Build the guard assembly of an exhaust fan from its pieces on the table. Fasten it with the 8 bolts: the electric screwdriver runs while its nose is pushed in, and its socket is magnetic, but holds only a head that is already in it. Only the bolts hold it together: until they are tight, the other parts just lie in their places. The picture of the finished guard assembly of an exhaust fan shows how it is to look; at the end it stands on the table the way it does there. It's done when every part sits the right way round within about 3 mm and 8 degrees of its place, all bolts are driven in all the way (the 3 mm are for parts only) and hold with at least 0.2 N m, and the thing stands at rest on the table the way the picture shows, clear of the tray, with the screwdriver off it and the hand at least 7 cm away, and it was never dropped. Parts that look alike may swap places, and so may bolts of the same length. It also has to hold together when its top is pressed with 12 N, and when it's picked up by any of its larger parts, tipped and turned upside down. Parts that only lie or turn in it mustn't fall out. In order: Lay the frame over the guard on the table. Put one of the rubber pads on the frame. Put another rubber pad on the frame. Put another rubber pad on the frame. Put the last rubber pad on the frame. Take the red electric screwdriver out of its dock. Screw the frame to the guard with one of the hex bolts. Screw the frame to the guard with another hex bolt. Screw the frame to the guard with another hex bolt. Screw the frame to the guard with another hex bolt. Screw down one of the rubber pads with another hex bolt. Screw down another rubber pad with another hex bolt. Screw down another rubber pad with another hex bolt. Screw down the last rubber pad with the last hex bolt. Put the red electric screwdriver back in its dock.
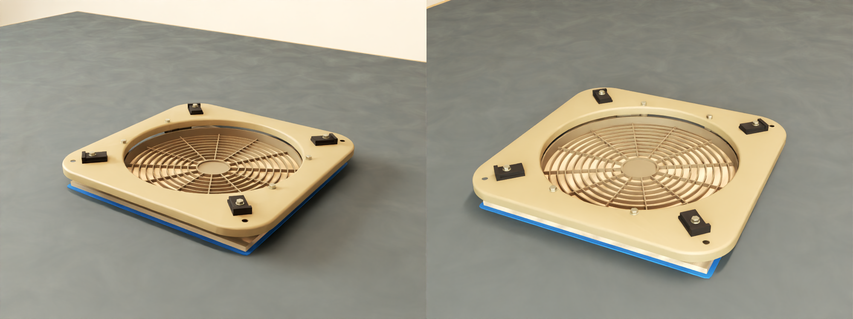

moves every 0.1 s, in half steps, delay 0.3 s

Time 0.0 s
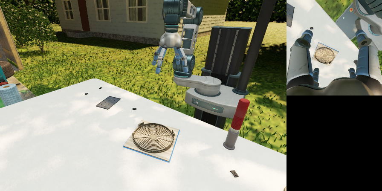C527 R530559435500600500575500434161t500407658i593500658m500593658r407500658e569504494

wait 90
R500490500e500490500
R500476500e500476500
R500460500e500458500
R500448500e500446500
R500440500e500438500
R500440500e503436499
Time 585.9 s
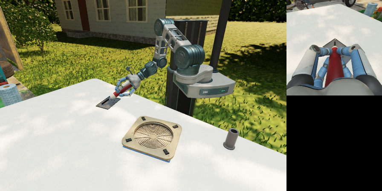C527 R458613471420550467507563578027t500480656i524500656m500526656r477500657e529518493

R497500501i462497475m504464478r540497471
R490502502i462497475m504464478r540497471
R484502500t501521488i462497474m504464477r540497470
R486500497t501521488i462497474m504464477r540497470
R490498497t501521488i462497474m504464477r540497470
R493498496t501521488i462497475m504464477r540497470
R494498499t501521489i462497475m504464478r540497471
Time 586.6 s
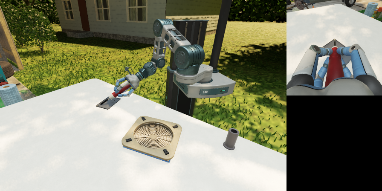C527 R455613471420550467507563578027t500480656i524500656m500526656r477500657e526518492

R496498498t501521489i462497475m504464478r540497471
R496498498t501521488i462497474m504464477r540497470
R495498497t501521488i462497474m504464477r540498470
R495498497t501521488i462497474m504464477r540498470
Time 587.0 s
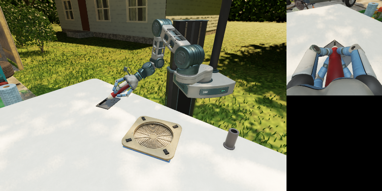C527 R454613471420550467507563578027t500480656i524500656m500526656r477500657e525519491

Rt501521489i462497475m504464477r540498471
Rt501521488i462497475m504464477r540498470
Rt501521489i462497475m504464477r540498471
Rt501521489i462497475m504464477r540498471
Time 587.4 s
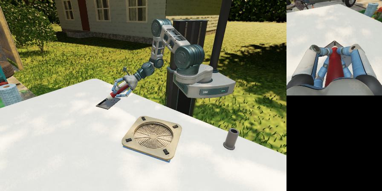C527 R453613470420550467507563578027t500480656i524500656m500526656r477500657e524518491

Rt501521489i462498475m504464477r540498471
Rt501521489i462498475m504464477r540498471
Rt501521489i462498475m504464477r540498471
Rt501521489i462498475m504464477r540498471
Rt501521489i462498475m504464477r540498471
Rt501521489i462498475m504464477r540498471
Rt501521489i462498475m504464477r540498471
Rt501521489i462498475m504464477r540498471
Rt501521489i462498475m504464477r540498471
Rt501521489i462498475m504464477r540498471
R501500498t501521489i462498475m504464477r540498471
R501500494t501521489i462498475m504464477r540498471
R503500495t501521489i462498475m504464477r540498471
Rt501521489i463498476m504464477r540498471
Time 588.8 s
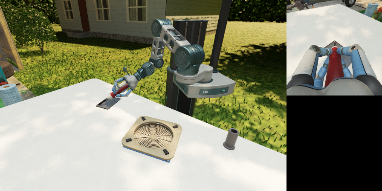C527 R453613470420550467507562578027t500480656i524500656m500526656r477500657e525519491

Rt501521489i463498476m504464477r540498471
R499500497502498501500t501521489i463498476m504464477r540498471
R499500497530482511500t501521488i462498475m504464476r540498470
R501500498565462523500t501521489i463498476m504464477r540498471
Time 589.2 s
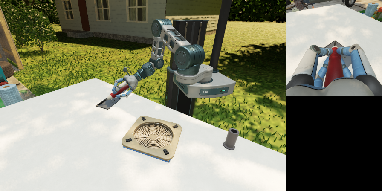C527 R453614470420550468508562578027t500480656i524500656m500526656r477500657e525519491

R501500498586448530500t501521489i463498476m504464477r540498471
R501502498591446533500t501521489i463498476m504464477r540498471
R500502500593446534500i463498476m504464477r541498471
R502502501593446534500t501521488i463498475m504464477r541498470
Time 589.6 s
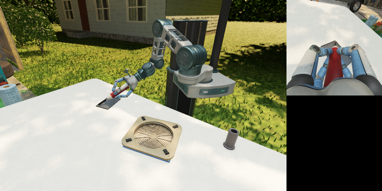C527 R454614469419550468487537592027t500480656i523500656m500525656r477500657e526519489

R502502501593446534500t501521488i463498475m504464477r541498470
R499502502591446533500t501521488i462498475m504464477r541498470
R499500502592446531500t501521488i463498476m504464477r540498470
R499500502594448532500t501521488i463498476m504464477r540498470
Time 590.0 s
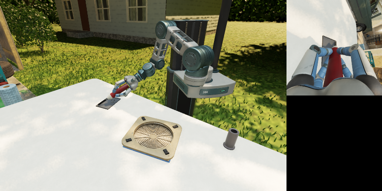C527 R454614470419550470451468581027t500480656i523500656m500525656r477500657e530521483

R499500502593448534500t501521488i463498476m504464477r540498470
R499500502587450533500t501521488i463498475m504464477r540498470
R499500502533482511500t501521488i463498475m504464477r540498470
R500498500463522485500t501521488i463498475m504464477r540498470
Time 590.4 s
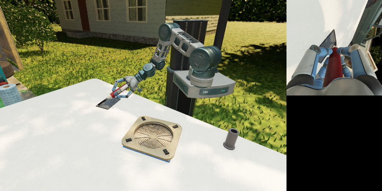C527 R454615470418549472447416511027t500480656i524500656m500525656r477500657e536524478

R499498497419548468500t501521488i462498475m504464477r540498470
R499496497410554466500t501521488i463498475m504465477r540498470
R499496497423546470500t501521488i463498476m504465477r540498470
R498496499441534478500t501521488i463498476m504464477r540498470
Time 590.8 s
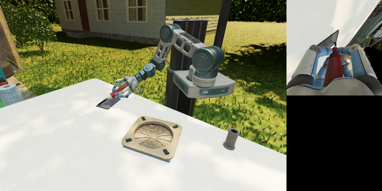C527 R454615470418549472444420522027t500480656i524500656m500525656r477500657e535523478

R498498499450528483500t501521488i463498476m504464477r540498470
R498498499455526483500t501521488i463498476m504464477r540498470
R498496499455526483500t501521488i463498476m504464477r540498470
R498496499455526483500t501521488i463498476m504464477r540498470
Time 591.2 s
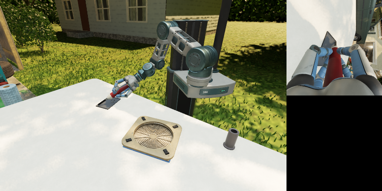C527 R454614470419550471446452569027t500480656i523500656m500525656r477500657e531521481

R498496499455526483500t501521488i463498476m504464477r540498470
R498498499455526483500t501521488i463498475m504464477r540498470
R498498499455526483500t501521488i463498475m504464477r540498470
R498496499457526484500t501521488i463498475m504464477r540498470
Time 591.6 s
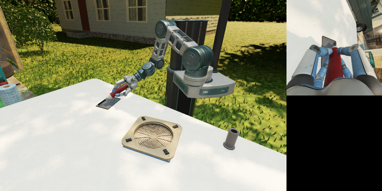C527 R453614469419551470457485589027t500480656i524500656m500525656r477500657e529519483

R498496499457526484500t501521488i463498475m504464477r541498470
R498496499455526483500t501521488i463498475m504464477r541498470
R498498499455526483500t501521488i462498475m504464477r540498470
R498498499455528483500t501521488i462498475m504464477r540498470
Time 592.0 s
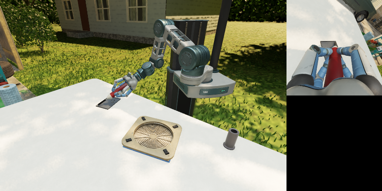C527 R453613469420551469475519595027t500480656i524500656m500525656r477500657e527518486

R498496499454528485500t501521488i463498475m504464477r540498470
R498496499456526485500t501521488i463498476m504464477r541498470
R497498501470516489500t501521488i462498475m504464477r540498470
R498498499487506495500t501521488i462498475m504464477r540498470
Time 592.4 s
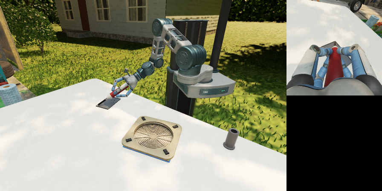C527 R453613469420550468495548588027t500480656i523500656m500525656r477500657e525518488

Rt501521488i462498475m504464477r540498470
Rt501521488i463498475m504464477r540498470
Rt501521488i463498475m504464477r540498470
Rt501521488i462498475m504464477r540498470e490500515
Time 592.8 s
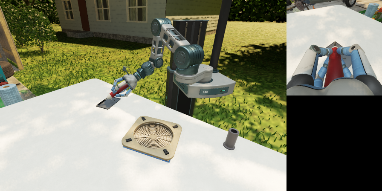C527 R453612469420550467507563577027t500480656i524500656m500525656r477500657e524518491

Rt501521488i462498475m504464477r540498470
Rt501521488i462498475m504464477r540498470
R500500500t501521488i463498475m504464477r540498470
Rt501521488i463498475m504464477r540498470
Rt501521488i463498475m504464477r540498470
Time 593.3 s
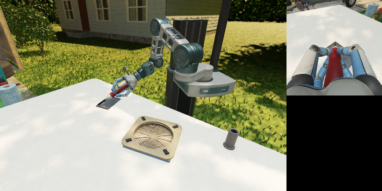C527 R453612469420550467507563577027t500480656i524500656m500525656r477500657e523517493

Rt501521488i462498475m504464477r540498470
Rt501521488i462498475m504464477r540498470
Rt501521488i462498475m504464477r540498470
R504492500501500498500t501521488i463498475m504464477r540498470
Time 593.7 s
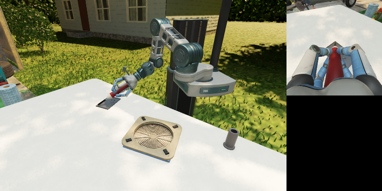C527 R453612469420550467507563578027t500480656i524500656m500525656r477500657e523518493

R510482503503500495500t501521488i463498475m504464477r540498470
R504466497509500482500t501521488i462498475m504464477r540498470
R489448487519500465500t501521489i462498475m504464477r540498471
R467438476526500451500t501521489i462498475m504464477r540498471
R451434472532502440500t501521489i462498475m504464477r540498471
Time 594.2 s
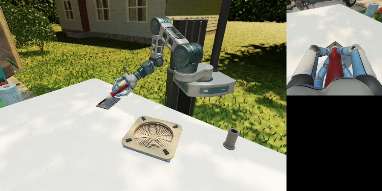C527 R454611470421551467508562578027t500480656i524500656m500525656r477500657e524515492

R436432475532504435500t501521488i462498475m504464477r540498470
R425434476530506435500t501521488i462498475m504464477r540498470
R422448477527504437500t501521488i462498475m504464477r540498470
R426462481519502442500t501521488i462498475m504464477r540498470
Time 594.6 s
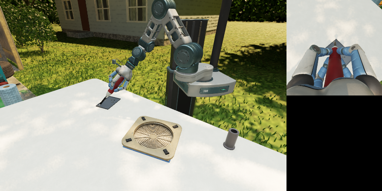C527 R449601466442578477524543587027t500480656i523500656m500525656r477500657e524493465

R437476487512502452500i462498475m504464477r540498470
R450484492509502462500t501521489i462498475m504464477r540498471
R467490494506502476500t501521489i462498475m504464477r540498471
R486496497503500490500t501521489i462498475m504464477r540498471
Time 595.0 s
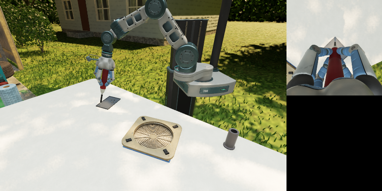C527 R435592461483598494539512591027t500480656i523500656m500525656r477500657e510496454

R498496499501500498500t501521488i462498475m504464477r540498470
R502496501t501521488i462498475m504464477r540498470
Rt501521488i462498475m504464477r540498470
Rt501521489i462498475m504464477r540498471
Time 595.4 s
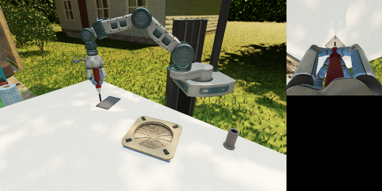C527 R429590460503600499541500591027t500480656i523500656m500525656r477500657e496506454

Rt501521489i462498475m504464477r540498471
Rt501521489i462498475m503464477r540498471
Rt501521488i462498475m503464477r540498470
Rt501521488i462498475m503464477r540498470
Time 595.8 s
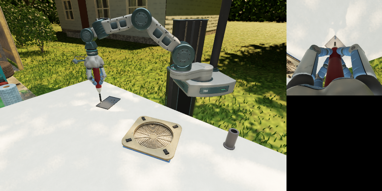C527 R429590460502600499541500591027t500480656i523500656m500525656r477500657e497506454

Rt501521488i462498475m503464477r540498470
Rt501521489i462498475m503464477r540498471
Rt501521489i462498475m503464477r540498471
Rt501521489i462498475m503464477r540498471
Rt501521488i462498475m503464477r540498470
Rt501521488i462498475m503464477r540498470
Rt501521488i462498475m503464477r540498470
Rt501521489i462498475m503464477r540498471
Rt501521489i462498475m503464477r540498470
Rt501521489i462498475m503464477r540498470
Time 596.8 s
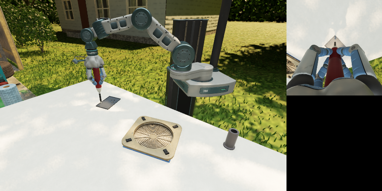C527 R428590460502600499541500591027t500480656i523500656m500525656r477500657e497506454

Rt501521488i462498475m503464477r540498470
R511490492t501521488i462498475m503464477r540498470
R526482482t501521488i462498475m503464477r540498470
R546470468500498500500t501521489i462498475m503464477r540498470
R560462459500496500500t501520489i462498475m503464477r540498470
R570464453500490500500i462498475m503464476r540498470
R577476448500482500500i462498475m503464476r540498470
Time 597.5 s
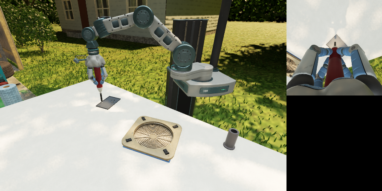C527 R433587457502600499541500591027t500480656i523500656m500525656r477500657e501502452

R583488447501474498500t501521489i463498475m503464477r540498471
R583496447501468498500t501521489i463498475m503464477r540498470
R583498447501466498500i463498475m503464476r540498470
R584498445501464498500t501521488i462498475m503464476r540498470
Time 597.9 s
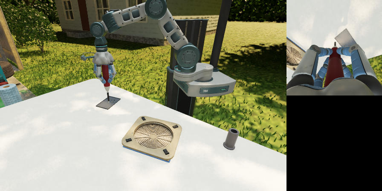C527 R449582447501600499529500596027t500480656i523500656m500525656r477500657e516492444

R586498444501464498500t501521488i462498475m503464476r540498470
R587498447501466498500t501521488i463498475m503464477r540498470
R589498448501466498500t501521489i463498476m503464477r540498471
R589496448499464497500t501521489i463498476m503464477r540498471
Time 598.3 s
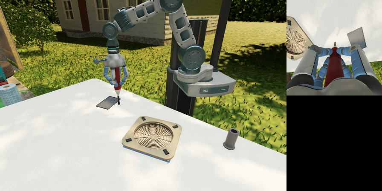C527 R466583435502600500504500600027t500480656i523500656m500525656r477500657e530486437

R586494448499464497500i463498475m503464476r540498470
R586494453501466498500t501521488i463498475m503464476r540498470
R581496455500468500500t501521488i463498475m503464477r540498470
R571498456500470500500t501521488i463498475m503464477r540498470
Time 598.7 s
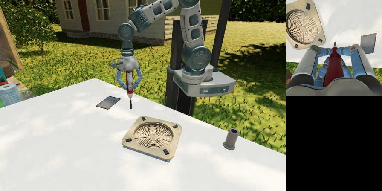C527 R482583426502600500482500598027t500480656i523500656m500525656r477500657e542483434

R553504465501476498500t501521489i463498476m503464477r540498471
R537514477501484498500t501521489i463498476m503464477r540498471
R521514486499492497500t501521488i463498475m503464476r540498470
R508504493498496499500t501521488i463498475m503464476r540498470
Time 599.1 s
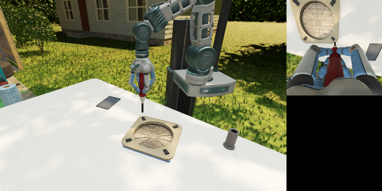C527 R499583416502600501459500591027t500480656i523500656m500525656r477500657e558481430

Rt501521488i463498475m503464476r540498470
Rt501521489i463498476m503464477r540498471
Rt501521489i463498476m503464477r540498471
Rt501521488i463498475m503464476r540499470
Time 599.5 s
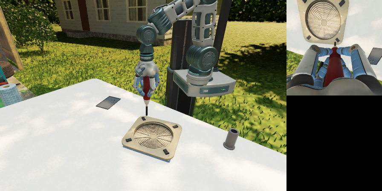C527 R502585414502600501455500589027t500480656i523500656m500525656r477500657e559481430

Rt501521488i463498475m503464476r540499470
Rt501521488i463498475m503464476r540499470
Rt501521489i463498476m503464477r540499471
Rt501521489i463498476m503464477r540499471
Rt501521489i463498476m503464477r540499471
Rt501521488i463498475m503464476r540499470
Rt501521488i463498475m503464476r540499470
Rt501521488i463498475m503464476r540499470
Rt501521489i463499476m503464477r540499471
Rt501521489i463499476m503464477r540499471
Rt501521489i463499476m503464477r540499471
R496500500t501521488i463499475m503464476r540499470
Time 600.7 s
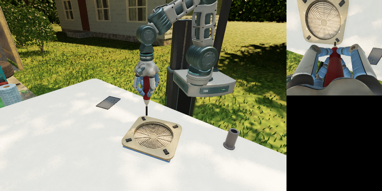C527 R502585414502600501455500589027t500480656i523500656m500525656r477500657e559481430

R487502500t501521488i463499475m503464476r540499470
R482502500t501521488i463499475m503464476r540499470
R480502499t501521489i463499476m503464477r540499471
R487500500t501521489i463499476m503464477r540499471
Rt501521489i463499476m503464477r540499471
Rt501521488i463499475m503464476r540499470
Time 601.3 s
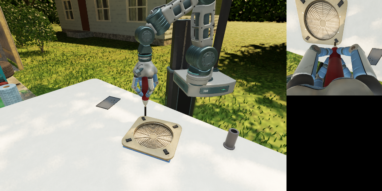C527 R500586414502600501455500589027t500480656i523500656m500525656r477500657e557481430

Rt501521488i463499475m503464476r540499470
Rt501521488i463499475m503464476r540499470
Rt501521489i463499476m503464477r540499471
Rt501521489i463499476m503464477r540499471
Rt501521489i463499476m503464477r540499471
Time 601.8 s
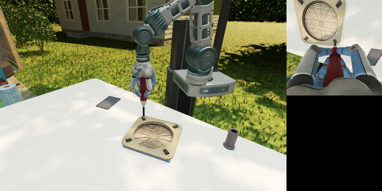C527 R498586414502600501455500589027t500480656i523500656m500525656r477500657e555482429

Rt501521488i463499475m503464476r540499470
Rt501521488i463499475m503464476r540499470
Rt501521488i463499475m503464476r540499470
Rt501521489i463499476m503464477r540499471
Rt501521489i463499476m503464477r540499471
Rt501521489i463499476m503464477r540499471
Rt501521488i463499475m503464476r540499470
Rt501521488i463499475m503464476r540499470
Rt501521488i463499475m503464476r540499470
R501498498t501521489i463499476m503464477r540499471
R501500498t501521489i463499476m503464477r540499471
R500502500t501521489i463499476m503464477r540499471
R500498500t501521488i463499475m503464476r540499470
Rt501521488i463499475m503464476r540499470
Ri463499476m503464477r540499471
Rt501521489i463499476m503464477r540499471
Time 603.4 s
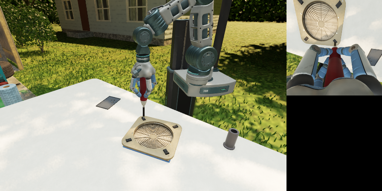C527 R498586414502600501455500589027t500480656i523500656m500525656r477500657e555482429

Rt501521489i463499476m503464477r540499471
Ri463499476m503464477r540499471
Rt501521488i463499475m503464476r540499470
Rt501521488i463499475m503464476r540499470
R499496502i463499476m503464477r540499471
Ri463499476m503464477r540499471
R499496502t501521489i463499476m503464477r540499471
Rt501521489i463499476m503464477r540499471
Ri463499476m503464477r540499471
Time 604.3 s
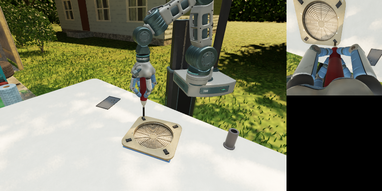C527 R498586414502600501455500589027t500480656i523500656m500525656r477500657e555482429

Rt501521488i463499475m503464476r540499470
Rt501521488i463499475m503464476r540499470
Ri463499476m503464477r540499471
Ri463499476m503464477r540499471
Ri463499476m503464477r540499471
Ri463499476m503464477r540499471
Ri463499476m503464477r540499471
Ri463499476m503464477r540499471
Ri463499476m503464477r540499471
Ri463499476m503464477r540499471
Ri463499476m503464477r540499471
Ri463499476m503464477r540499471
Ri463499476m503464477r540499471
Ri463499476m503464477r540499471
Ri463499476m503464477r540499471
R500498500i463499476m503464477r540499471
R500502500i463499476m503464477r540499471
Ri463499476m503464477r540499471
R500498500t501521489i463499476m503464477r540499471
Rt501521489i463499476m503464477r540499471
R500498500i463499476m503464477r540499471
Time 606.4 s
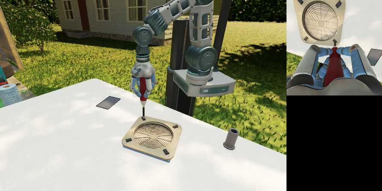C527 R498586414502600501455500589027t500480656i523500656m500525656r477500657e555482429

Ri463499476m503464477r540499471
Rt501521488i463499475m503464476r540499470
Rt501521488i463499475m503464476r540499470
Ri463499476m503464477r540499471
Ri463499476m503464477r540499471
R500496500i463499476m503464477r540499471
Ri463499476m503464477r540499471
Ri463499476m503464477r540499471
R500496500i463499476m503464477r540499471
Ri463499476m503464477r540499471
Ri463499476m503464477r540499471
Rm503464477r540499471
Rm503464477r540499471
Rm503464477r540499471
Rm503464477r540499471
Rm503464477r540499471
Rm503464477r540499471
Rm503464477r540499471
Rm503464477r540499471
Rm503464477r540499471
Rm503464477r540499471
Rm503464477r540499471
Rm503464477r540499471
Rm503464477r540499471
Rm503464477r540499471
R500500500m503464477r540499471
R500502500m503464477r540499471
R503502499m503464477r540499471
R500498500t501521489m503464477r540499471
R500498500t501521489m503464477r540499471
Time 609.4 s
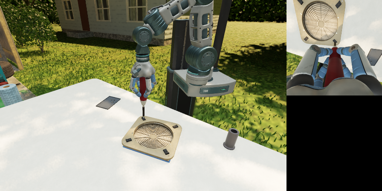C527 R498586414502600501455500589027t500480656i523500656m500525656r477500657e555482429

Rm503464477r540499471
Rm503464477r540499471
Rt501521488i463499475m503464476
Rm503464477r540499471
Rm503464477r540499471
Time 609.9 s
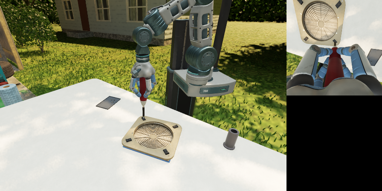C527 R498586414502600501455500589027t500480656i523500656m500525656r477500657e555482429

Rm503464477r540499471
R502496501m503464477r540499471
Rm503464477r540499471
Rm503464477r540499471
Rm503464477r540499471
Rm503464477
Rm503464477
Rm503464477
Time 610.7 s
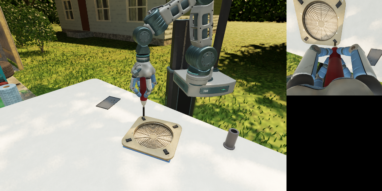C527 R498586414502600501455500589027t500480656i523500656m500525656r477500657e555482429

Rm503464477
Rm503463477
Rm503463477
Rm503464477
Rm503463477
Rm503463477
Rt501521489m503463477
Rt501521488m503463476
Rt501521488m503463476
Rt501521488m503463476
Rt501521488m503463476
R501498498t501521488m503463476
R499498497t501521488m503463476
R498500499t501521488m503463476
R499502502t501521488m503463476
R500498500m503463476
Rt501520489m503463476
Rt501520489m503463476
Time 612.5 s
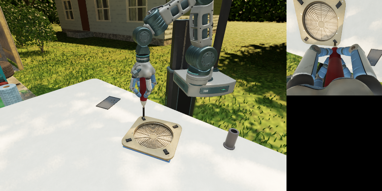C527 R498586413502600501455500589027t500480656i523500656m500525656r477500657e555482429

Rm503463476
Rm503463476
Rm503463476
Rm503463476
Rm503463476
